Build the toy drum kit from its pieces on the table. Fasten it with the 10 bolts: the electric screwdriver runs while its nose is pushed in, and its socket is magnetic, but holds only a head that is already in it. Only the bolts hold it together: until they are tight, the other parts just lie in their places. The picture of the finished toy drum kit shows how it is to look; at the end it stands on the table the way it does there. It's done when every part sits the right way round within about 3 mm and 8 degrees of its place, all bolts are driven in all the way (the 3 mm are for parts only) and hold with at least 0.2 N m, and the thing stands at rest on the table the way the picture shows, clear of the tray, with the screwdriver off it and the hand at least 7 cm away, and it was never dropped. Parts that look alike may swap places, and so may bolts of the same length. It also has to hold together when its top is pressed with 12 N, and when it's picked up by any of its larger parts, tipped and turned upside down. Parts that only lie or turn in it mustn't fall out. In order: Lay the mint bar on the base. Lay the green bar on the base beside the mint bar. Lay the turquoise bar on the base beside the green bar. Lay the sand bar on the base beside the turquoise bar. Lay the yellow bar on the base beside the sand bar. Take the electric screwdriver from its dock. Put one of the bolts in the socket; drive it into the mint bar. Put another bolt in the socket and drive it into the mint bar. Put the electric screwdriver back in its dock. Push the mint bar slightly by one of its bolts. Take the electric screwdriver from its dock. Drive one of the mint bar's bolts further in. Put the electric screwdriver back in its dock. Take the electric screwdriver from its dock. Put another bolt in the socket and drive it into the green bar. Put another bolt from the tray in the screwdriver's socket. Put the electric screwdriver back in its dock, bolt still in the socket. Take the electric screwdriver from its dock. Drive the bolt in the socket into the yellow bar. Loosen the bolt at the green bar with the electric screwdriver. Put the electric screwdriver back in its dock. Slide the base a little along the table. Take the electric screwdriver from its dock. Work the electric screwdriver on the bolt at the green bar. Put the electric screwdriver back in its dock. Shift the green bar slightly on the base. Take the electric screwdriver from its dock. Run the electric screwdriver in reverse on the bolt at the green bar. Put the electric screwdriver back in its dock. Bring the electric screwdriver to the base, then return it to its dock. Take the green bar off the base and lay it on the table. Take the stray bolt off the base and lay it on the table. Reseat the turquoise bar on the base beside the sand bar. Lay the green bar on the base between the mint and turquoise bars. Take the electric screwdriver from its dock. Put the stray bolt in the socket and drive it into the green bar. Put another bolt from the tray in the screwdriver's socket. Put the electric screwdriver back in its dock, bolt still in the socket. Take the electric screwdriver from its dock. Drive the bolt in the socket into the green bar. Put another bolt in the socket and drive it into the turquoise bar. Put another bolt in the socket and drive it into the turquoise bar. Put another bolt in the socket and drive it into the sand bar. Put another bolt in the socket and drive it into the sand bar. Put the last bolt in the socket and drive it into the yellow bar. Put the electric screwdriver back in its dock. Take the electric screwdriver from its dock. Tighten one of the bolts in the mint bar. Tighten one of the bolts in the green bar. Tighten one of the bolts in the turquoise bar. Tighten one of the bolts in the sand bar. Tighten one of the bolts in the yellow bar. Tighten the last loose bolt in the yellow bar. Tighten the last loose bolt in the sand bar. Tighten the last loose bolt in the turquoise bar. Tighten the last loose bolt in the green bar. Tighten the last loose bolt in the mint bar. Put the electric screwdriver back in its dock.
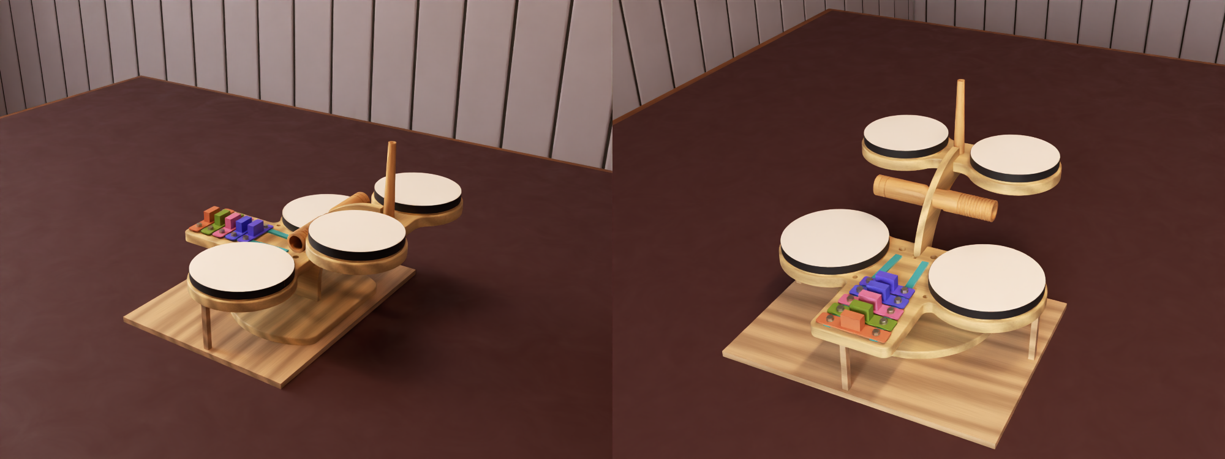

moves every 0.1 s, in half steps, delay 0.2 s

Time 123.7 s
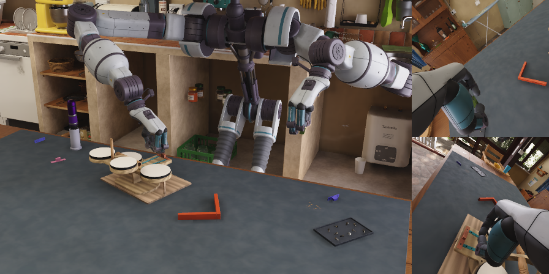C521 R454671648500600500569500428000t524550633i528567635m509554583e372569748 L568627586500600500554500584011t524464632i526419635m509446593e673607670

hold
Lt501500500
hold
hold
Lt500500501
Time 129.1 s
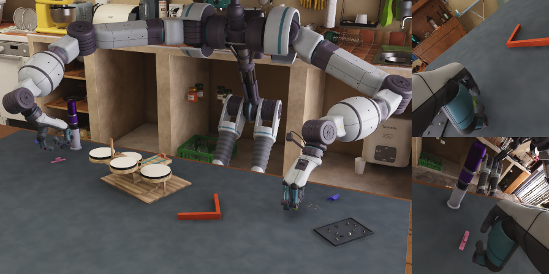C521 R356682678500600500587500549011t524536634i526580635m509554593e369588757 L568690586500600500554500584011t524464632i526419635m509446593e673624678

hold
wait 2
Lt500500501
hold
hold
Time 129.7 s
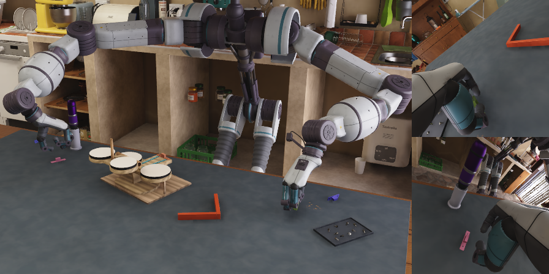C521 R356682678500600500587500549011t524536634i526580635m509554593e369588757 L568690586500600500554500584011t524464632i526419635m509446593e673624678

hold
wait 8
Lt501500499
hold
hold
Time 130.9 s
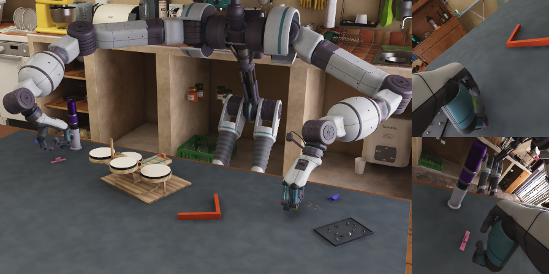C521 R356682678500600500587500549011t524536634i526580635m509554593e369588757 L568690586500600500554500584011t525464633i526419635m509446593e673624678

hold
L500502500t499501500
L498506501
L498512501
L500514500
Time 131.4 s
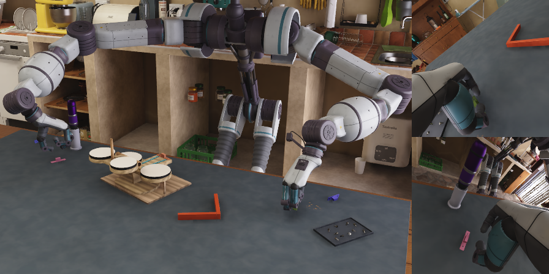C521 R356682678500600500587500549011t524536634i526580635m509554593e369588757 L568690586500600500554500584011t525465632i526419635m509446593e673625678

L500516500t500499500
L501516502
L499514503
L501510502
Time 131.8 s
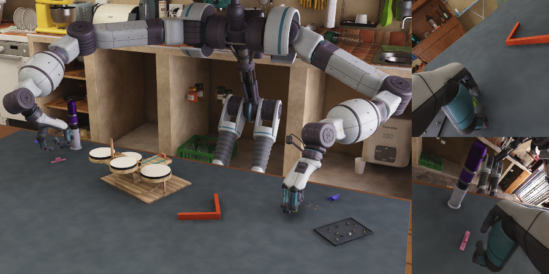C521 R356682678500600500587500549011t524536634i526580635m509554593e369588757 L568694586500600500554500584012t524465632i526419635m509446593e672626678

hold
hold
hold
hold
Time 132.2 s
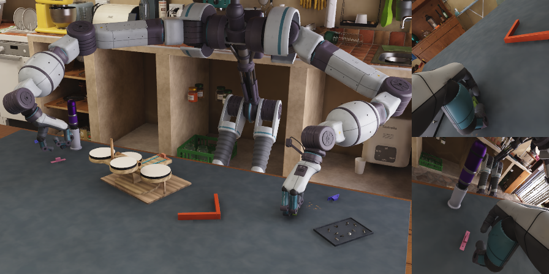C521 R356682678500600500587500549011t524536634i526580635m509554593e369588757 L568695586500600500554500584011t524464632i526419635m509446593e672627678

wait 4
L498502501
L498504501
hold
hold
hold
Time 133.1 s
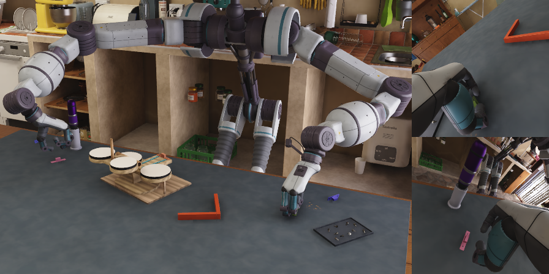C521 R356682678500600500587500549011t524536634i526580635m509554593e369588757 L568696586500600500554500584011t524464632i526419635m509446593e672627678

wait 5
L500502500
hold
L500504500
hold
hold
Li500499501
hold
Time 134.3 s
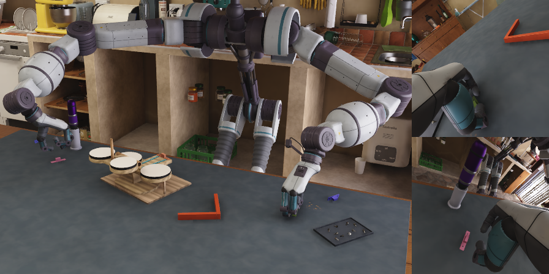C521 R356682678500600500587500549011t524536634i526580635m509554593e369588757 L568696586500600500554500584011t524464632i526420635m509446593e672627678

L500502500
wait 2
L500502500
Li500499502
L500500500i499499502
L499500503
L497500504
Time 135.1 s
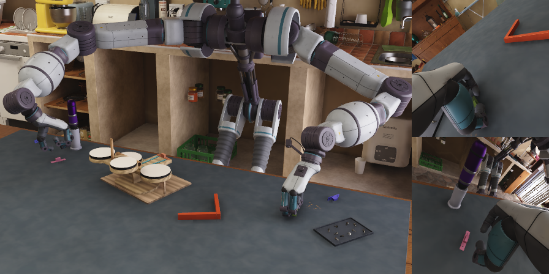C521 R356682678500600500587500549011t524536634i526580635m509554593e369588757 L568696586500600500554500584011t524464632i526420636m509446593e672627678

L497502506
L496502509i500499500
L496502509
L496502509
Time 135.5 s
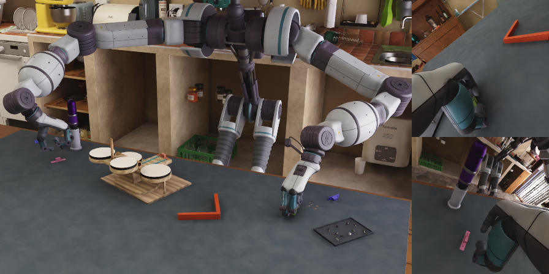C521 R356682678500600500587500549011t524536634i526580635m509554593e369588757 L567696588500600500554500584011t524464632i526419636m509446593e673627678

L496502509t500501500
L498500508
L498498508
L497496506i500501499
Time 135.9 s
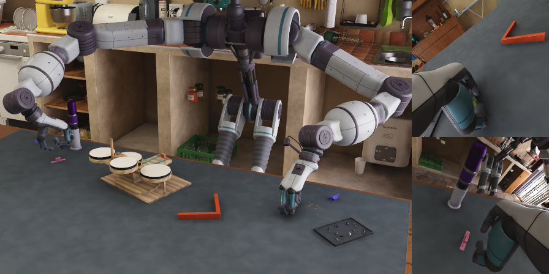C521 R356682678500600500587500549011t524536634i526580635m509554593e369588757 L566696589500600500554500584012t524465632i526418636m509446593e673627679

L497490506
L497482506
L498476505t500499500
L497476504e504482498
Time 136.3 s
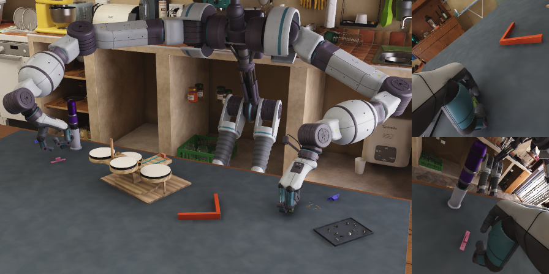C521 R356682678500600500587500549011t524536634i526580635m509554593e369588757 L566694591500600500554500584012t524465632i526419635m509446593e673626679

L496480502
hold
hold
hold
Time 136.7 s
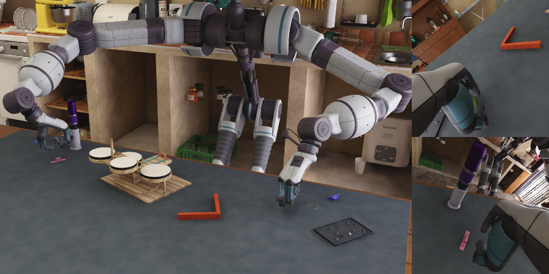C521 R356682678500600500587500549011t524536634i526580635m509554593e370587756 L565690591500600500554500584011t524464633i526419635m509446593e674623679

L500498500
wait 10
Lt500500499
hold
Lt500501500
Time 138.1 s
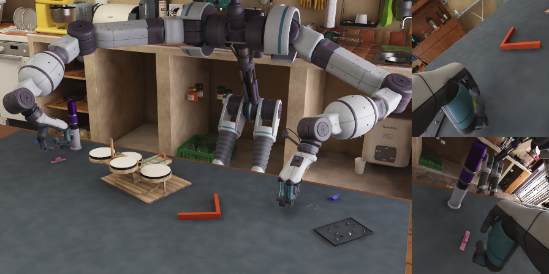C521 R356682678500600500587500549011t524536634i526580635m509554593e369587756 L565690591500600500554500584011t524464632i526419635m509446593e674623679

hold
hold
hold
hold
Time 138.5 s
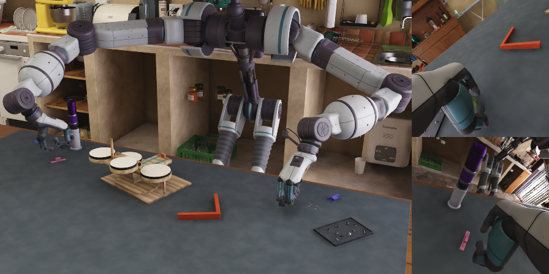C521 R356682678500600500587500549011t524536634i526580635m509554593e369587756 L565690591500600500554500584012t524465632i526419635m509446593e674623679

hold
hold
hold
hold
hold
Lt500499500
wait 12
Lt499500500
hold
hold
hold
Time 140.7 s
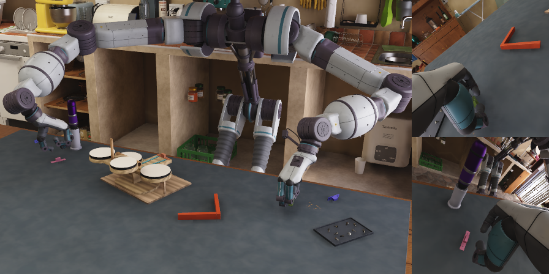C521 R356682678500600500587500549011t524536634i526580635m509554593e369587756 L565690591500600500554500584011t524464632i526419635m509446593e674623679

hold
Lt501500500
hold
hold
L502500499502500504500
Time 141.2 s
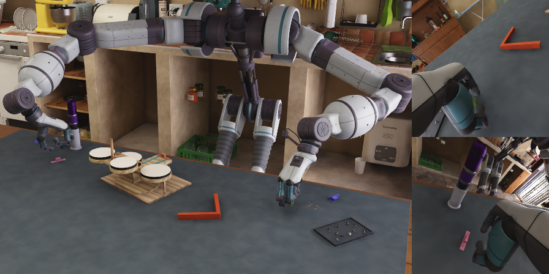C521 R356682678500600500587500549011t524536634i526580635m509554593e369587756 L565690591500600500554500584011t524464633i526419635m509446593e674623679

L502500499505500509500
L504502498510500515500
L504506498516500521500
L504508495520500528500
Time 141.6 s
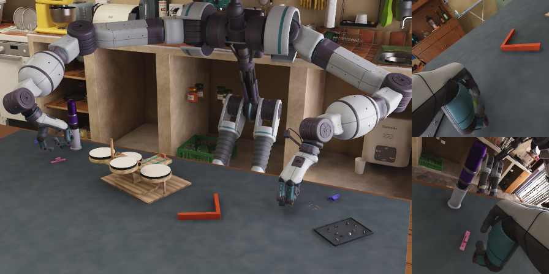C521 R356682678500600500587500549011t524536634i526580635m509554593e369587756 L565690591494600504554500584011t524464633i526419635m509446593e675623679

L504508495521500534500
L507508496522500536500
L507508496524500537500
L505508497522500533500
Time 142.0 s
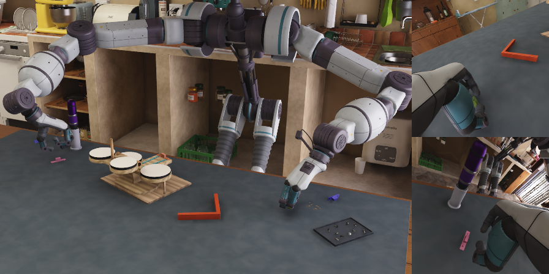C521 R356682678500600500587500549011t524536634i526580635m509554593e369587756 L565691591473594518555500584011t524464633i526419635m509446593e676622681

L503506496518498529500
L504504498513498520500
L502502499508500514500
L500502500504500507500
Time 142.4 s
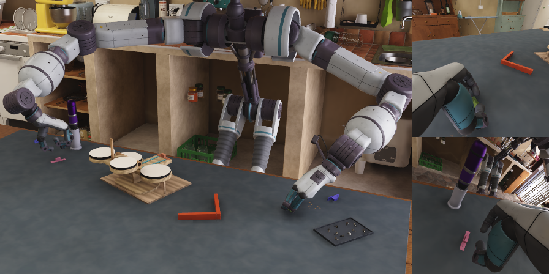C521 R356682678500600500587500549011t524536634i526580635m509554593e369587756 L565692591453583530554500584011t524464633i526419635m509446593e676626683

L500502500
hold
hold
hold
Lt499500499
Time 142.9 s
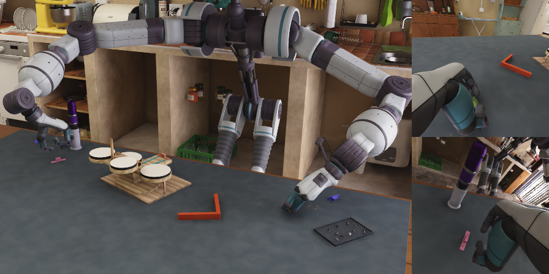C521 R356682678500600500587500549011t524536634i526580635m509554593e369587756 L565692591452582531554500584011t524464633i526419635m509446593e675627683

hold
hold
L500502500
L500506500
L502508499
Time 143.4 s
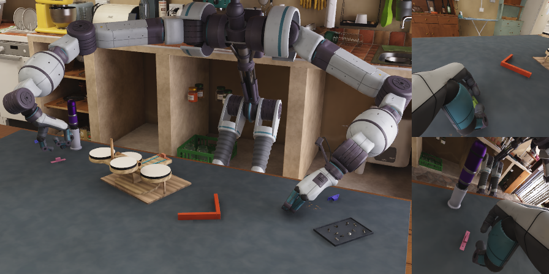C521 R356682678500600500587500549011t524536634i526580635m509554593e369587756 L565692591452582531554500584011t524464632i526419635m509446593e675627683

L502506499t501500500
L500504500
L499506503
L501506502
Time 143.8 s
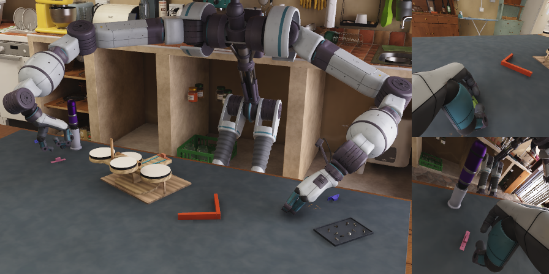C521 R356682678500600500587500549011t524536634i526580635m509554593e369587756 L566693591452582531554500584011t524464632i526419635m509446593e675628683

L500506500
L500504500
L500506500
L500504500
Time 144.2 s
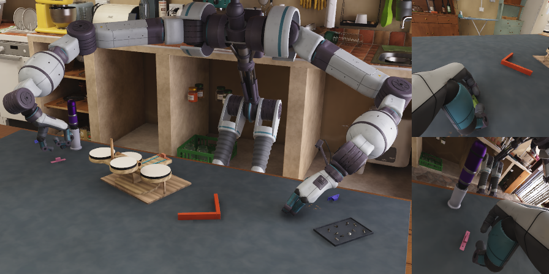C521 R356682678500600500587500549011t524536634i526580635m509554593e369587756 L565695591452582531554500584011t524464632i526419635m509446593e675628683

Lt500500501
hold
Lt499500501
hold
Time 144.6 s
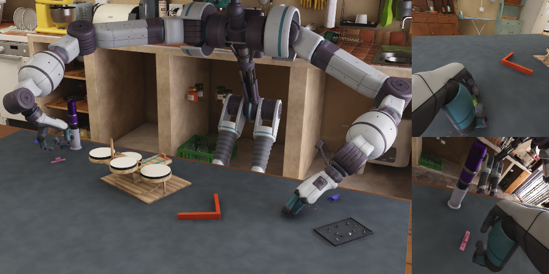C521 R356682678500600500587500549011t524536634i526580635m509554593e369587756 L566695591452582531554500584011t525464631i526419635m509446593e675628683

hold
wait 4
Lt498501501
hold
hold
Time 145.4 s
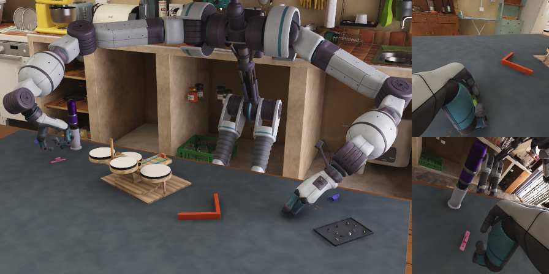C521 R356682678500600500587500549011t524536634i526580635m509554593e369587756 L566695591452582531554500584010t525464632i526419635m509446593e675628683

hold
hold
L498504501
L497504504
L497504506
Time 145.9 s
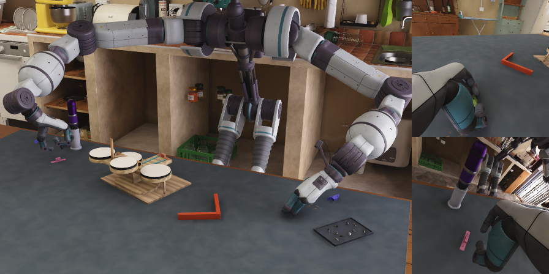C521 R356682678500600500587500549011t524536634i526580635m509554593e369587756 L565695591452582531554500584011t524464632i526419635m509446593e675628683

L495504507t499502501
L495504507t500502502
L493502508
L494502510t501503502
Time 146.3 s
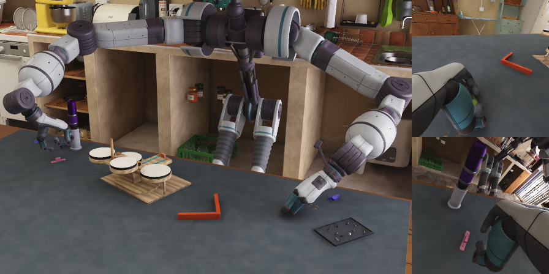C521 R356682678500600500587500549011t524536634i526580635m509554593e369587756 L565695592452582531554500584010t523463632i526419635m509446593e675628684

L494502510
L494500510t501503502
L494494510
L493490508t501502501
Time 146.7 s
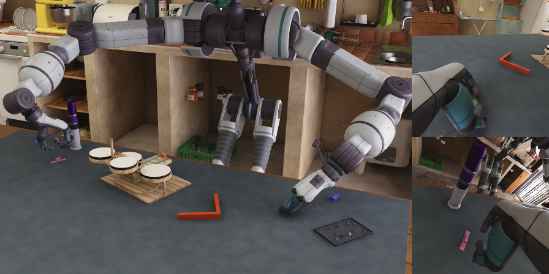C521 R356682678500600500587500549011t524536634i526580635m509554593e369587756 L564695594452582531554500584011t523464632i526419635m509446593e676628684

L494488506t501502501
L496490502
L498494501t501500500
hold
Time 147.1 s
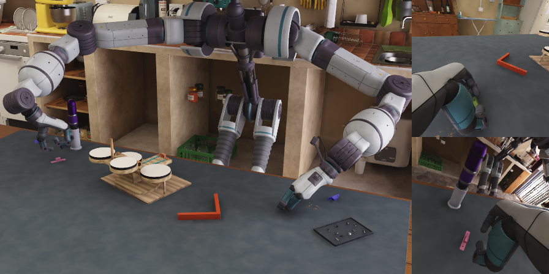C521 R356682678500600500587500549011t524536634i526580635m509554593e369587756 L562693595452582531554500584013t524466634i526419635m509446593e676626684

hold
Lt500499499
hold
Lt500498499
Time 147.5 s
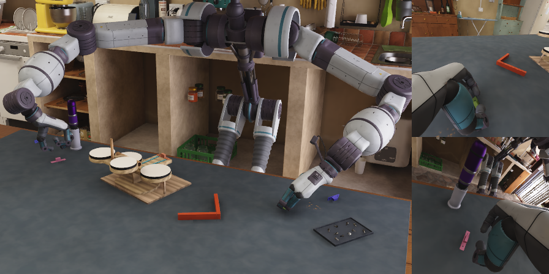C521 R356682678500600500587500549011t524536634i526580635m509554593e369587756 L562693595452582531554500584012t525465633i526419635m509446593e676626684

hold
hold
hold
hold
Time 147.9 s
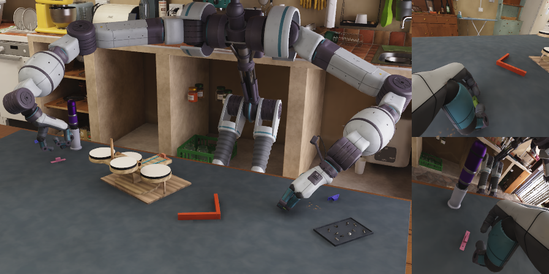C521 R356682678500600500587500549011t524536634i526580635m509554593e369587756 L562693595452582531554500584011t525464633i526419635m509446593e676626684

hold
hold
Lt499500499
hold
Lt499501500
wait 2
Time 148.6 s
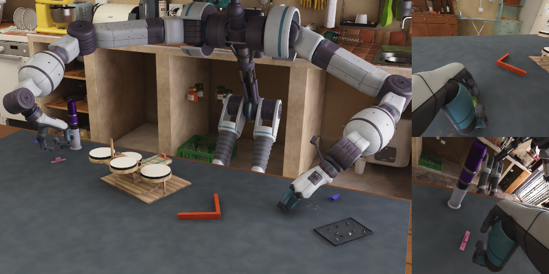C521 R356682678500600500587500549011t524536634i526580635m509554593e369587756 L562693595452582531554500584011t524464632i526419635m509446593e676626684

hold
hold
Lt501500500
hold
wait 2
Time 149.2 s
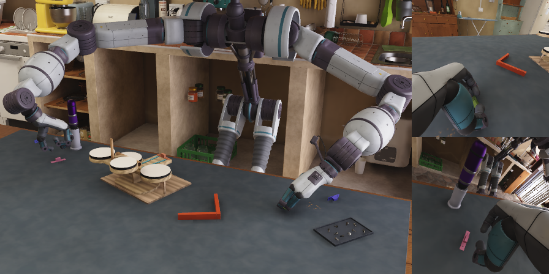C521 R356682678500600500587500549011t524536634i526580635m509554593e369587756 L562693595452582531554500584012t524465632i526419635m509446593e676626684

hold
hold
hold
hold
hold
Lt500499500
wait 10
Lt499500499
hold
Lt499500500
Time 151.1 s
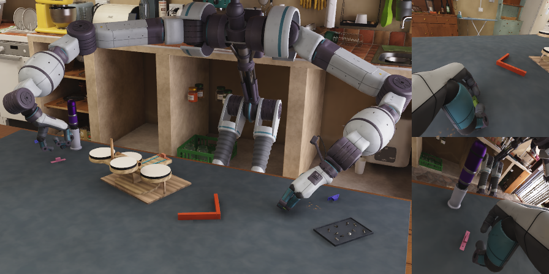C521 R356682678500600500587500549011t524536634i526580635m509554593e369587756 L562693595452582531554500584011t524464632i526419635m509446593e676626684

hold
hold
hold
Lt501500500
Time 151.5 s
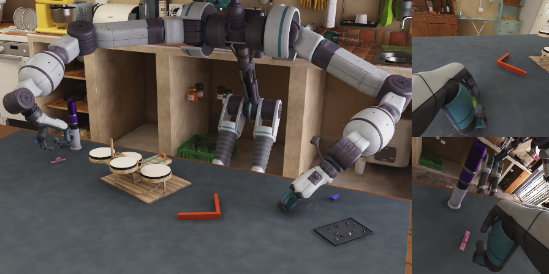C521 R356682678500600500587500549011t524536634i526580635m509554593e369587756 L562693595452582531554500584011t523464632i526419635m509446593e676626684

hold
hold
hold
hold
hold
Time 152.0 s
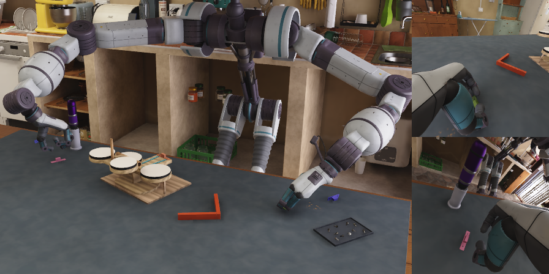C521 R356682678500600500587500549011t524536634i526580635m509554593e369587756 L562693595452582531554500584011t524464632i526419635m509446593e676626684

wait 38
Lt500500501
hold
hold
hold
hold
hold
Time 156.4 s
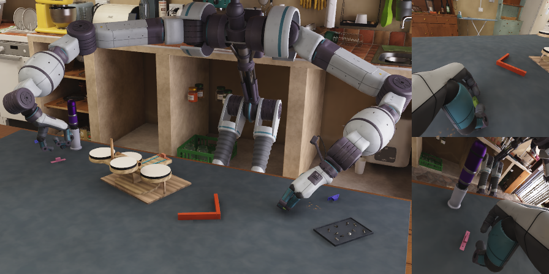C521 R356682678500600500587500549011t524536634i526580635m509554593e369587756 L562693595452582531554500584011t524464633i526419635m509446593e676626684

hold
Lt500500499
hold
hold
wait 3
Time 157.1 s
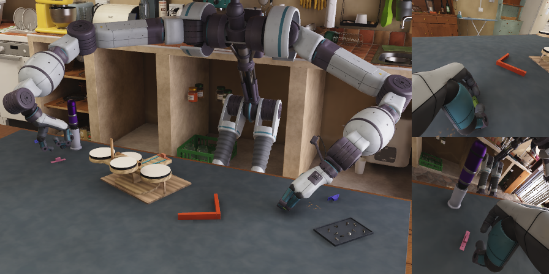C521 R356682678500600500587500549011t524536634i526580635m509554593e369587756 L562693595452582531554500584011t524464633i526419635m509446593e676626684

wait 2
L500498500
L500494500
L500488500t500502500i500498500
L498478501500498500500t500506501i500495500
L496466500499494498500t499509503i499494500
L488452504497484495500t499508502
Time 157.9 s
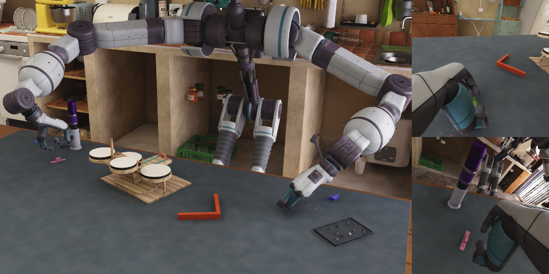C521 R356682678500600500587500549011t524536634i526580635m509554593e369587756 L562690596452582531554500584015t524467633i526417635m509446593e677625684

R500500500 L479444511497474490500t500505500
L468454517497468490500i500499500
L464468517497466490500
L464480517496466488500t501499499
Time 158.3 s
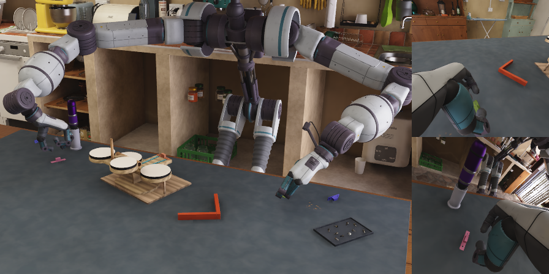C521 R356682678500600500587500549011t524536634i526580635m509554593e370587756 L557680597452585520536499593025t524475634i525413635m509446593e680616684

L458482515497460486500
L447488519498450483500t501498499e458564477
L437492522499442480500e434572453
L431496523498440479500t500498500e410574433
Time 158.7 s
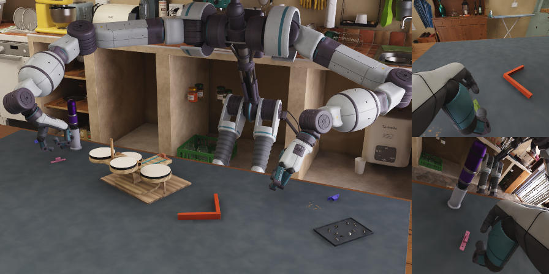C521 R356682678500600500587500549011t524536634i526580635m509554593e369587756 L550677600456590507511498599024t525473633i525412635m509446593e676623682

L428502523501440477500e382584423
L426504523506438477500e357576411
L427504525508438477500t500499500e343550402
L443502521508452480500e373522418
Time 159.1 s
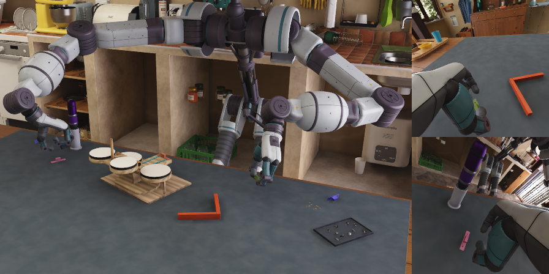C521 R356682678500600500587500549011t524536634i526580635m509554593e369587756 L536677604469595491467498594022t525472633i525412635m509446593e654639667

L462502514506472486500e414508446
L477502508506482490500t499500500e444502467
L483502507505484493500e453500475
L483502507506486494500
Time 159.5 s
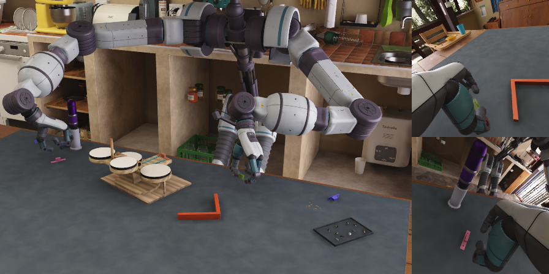C521 R356682678500600500587500549011t524536634i526580635m509554593e369587756 L528677607481597488444499583022t525471633i525412635m509446593e635642655

L482504505506486494500e457506480
L479502507504486495500e456494473
L474500507503486494500e461452453
L479500507504484495500e467410438
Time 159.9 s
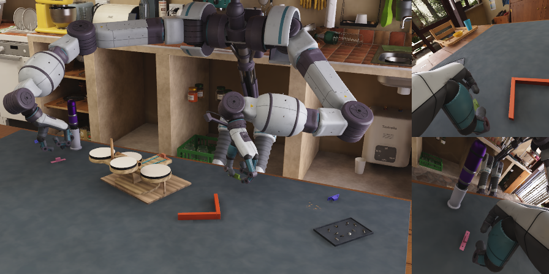C521 R356682678500600500587500549011t524536634i526580635m509554593e369587756 L524678608485598489435499576022t524471633i525412635m509446593e627642651

L482502505506478494500e459390431
L480506504508472494500e443392435
L473506505510470493500e430404445
L472506506511470492500e426420455
